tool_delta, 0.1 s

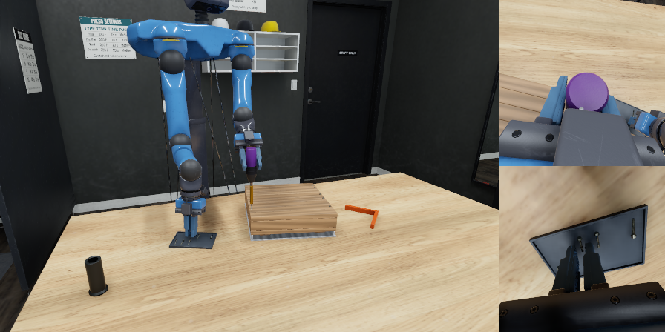R -210 532 923, -3 99 -17, 98 0 -19, 12. L 7 294 950, 14 63 -76, -98 0 -18, 41. Base. Camera 1317, 0 30 95, 100 1 0

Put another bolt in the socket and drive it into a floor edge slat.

R501501505 L498499501500500500490 B500500500
